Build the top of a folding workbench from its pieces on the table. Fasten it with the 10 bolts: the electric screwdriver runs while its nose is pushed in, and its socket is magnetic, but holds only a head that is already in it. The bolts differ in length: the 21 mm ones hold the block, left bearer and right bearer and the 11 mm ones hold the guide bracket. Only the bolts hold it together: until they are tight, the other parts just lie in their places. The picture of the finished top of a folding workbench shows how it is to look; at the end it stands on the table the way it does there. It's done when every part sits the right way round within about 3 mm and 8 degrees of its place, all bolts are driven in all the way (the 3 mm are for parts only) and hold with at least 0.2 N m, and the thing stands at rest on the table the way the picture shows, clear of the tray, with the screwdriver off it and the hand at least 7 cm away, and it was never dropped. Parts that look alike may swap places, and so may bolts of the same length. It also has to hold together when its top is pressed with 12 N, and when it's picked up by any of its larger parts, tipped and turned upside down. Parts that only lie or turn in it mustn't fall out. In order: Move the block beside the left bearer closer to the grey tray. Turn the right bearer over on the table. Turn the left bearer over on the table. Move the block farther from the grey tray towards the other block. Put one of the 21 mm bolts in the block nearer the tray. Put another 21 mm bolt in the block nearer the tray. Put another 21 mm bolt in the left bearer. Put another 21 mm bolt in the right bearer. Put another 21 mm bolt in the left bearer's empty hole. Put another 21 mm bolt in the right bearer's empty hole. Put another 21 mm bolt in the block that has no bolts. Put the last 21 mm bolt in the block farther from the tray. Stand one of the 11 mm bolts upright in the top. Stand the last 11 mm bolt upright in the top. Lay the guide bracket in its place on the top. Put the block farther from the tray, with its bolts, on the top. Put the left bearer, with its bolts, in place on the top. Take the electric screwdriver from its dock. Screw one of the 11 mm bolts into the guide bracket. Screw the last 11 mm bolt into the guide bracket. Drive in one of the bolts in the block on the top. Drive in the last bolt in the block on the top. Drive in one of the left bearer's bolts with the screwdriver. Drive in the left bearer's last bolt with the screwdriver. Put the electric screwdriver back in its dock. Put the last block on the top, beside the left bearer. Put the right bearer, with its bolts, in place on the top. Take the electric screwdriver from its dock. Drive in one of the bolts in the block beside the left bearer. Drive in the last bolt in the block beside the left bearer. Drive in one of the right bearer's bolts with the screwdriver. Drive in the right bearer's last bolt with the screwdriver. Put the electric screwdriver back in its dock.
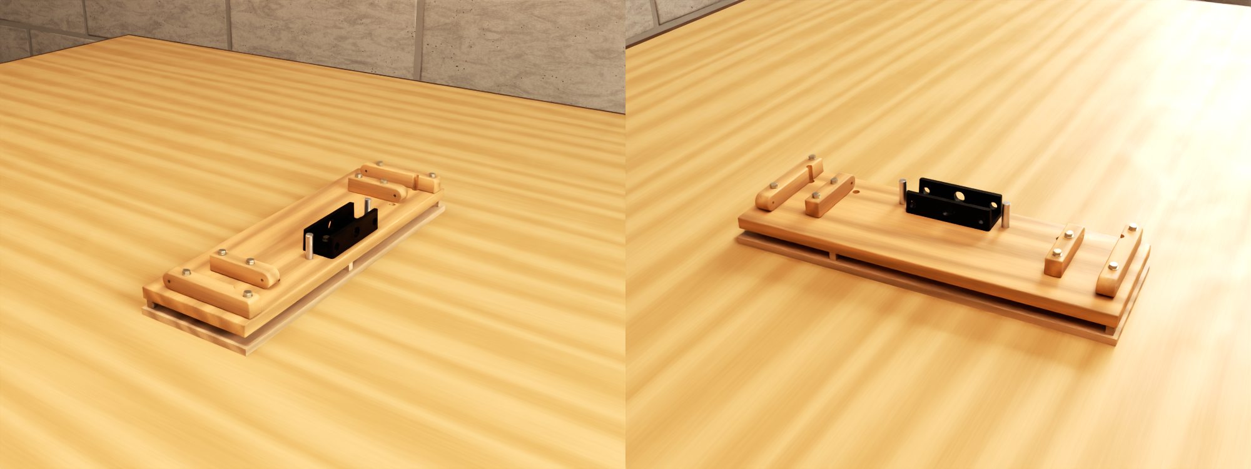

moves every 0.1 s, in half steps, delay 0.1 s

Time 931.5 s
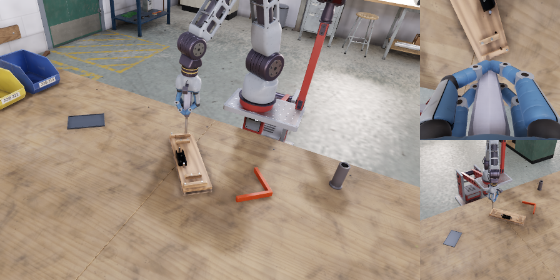C536 R489656506497600501400497509000t520495642i518504646m482502645r482493646e543526547

hold
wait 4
R501506502
hold
hold
hold
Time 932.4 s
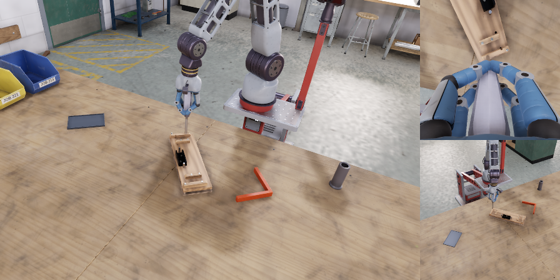C536 R489656507497600500400497509000t520495642i518504646m482502645r482493646e543526547

hold
hold
hold
hold
hold
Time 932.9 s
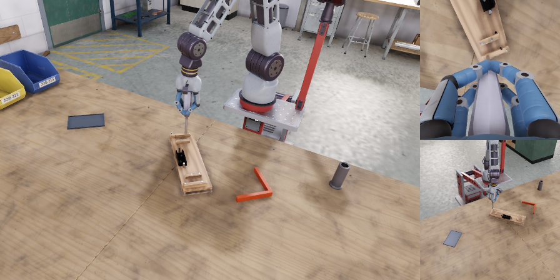C536 R489657507497600500400497509000t520495642i518504646m482502645r482493646e543526547

hold
hold
hold
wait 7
R500506500
hold
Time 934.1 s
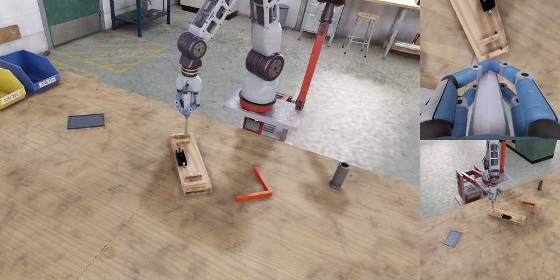C536 R489657507497600500400497509000t520495642i518504646m482502645r482493646e543526547

hold
hold
hold
hold
hold
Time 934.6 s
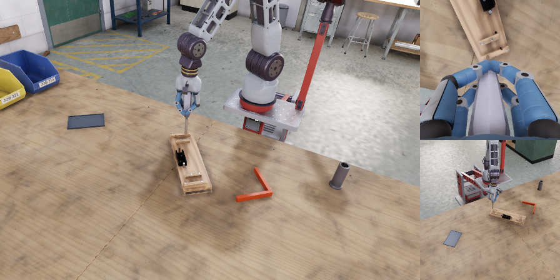C536 R489657506497600501400497509000t520495642i518504646m482502645r482493646e543526547

hold
hold
hold
hold
hold
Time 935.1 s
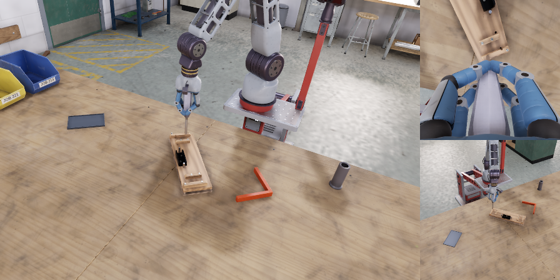C536 R489657506497600501400497509000t520495642i518504646m482502645r482493646e543526547

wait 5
R501506502
hold
hold
hold
hold
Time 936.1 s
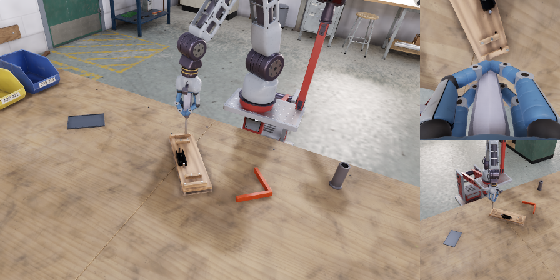C536 R489657507497600500400497509000t520495642i518504646m482502645r482493646e543526547

hold
hold
hold
hold
hold
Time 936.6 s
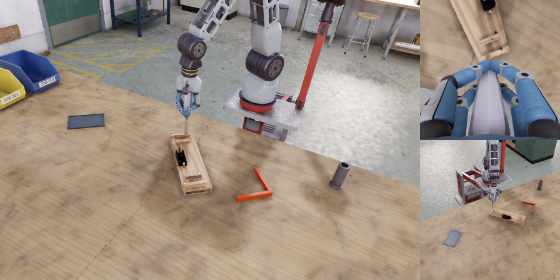C536 R489657507497600500400497509000t520495642i518504646m482502645r482493646e543526547

hold
hold
hold
hold
hold
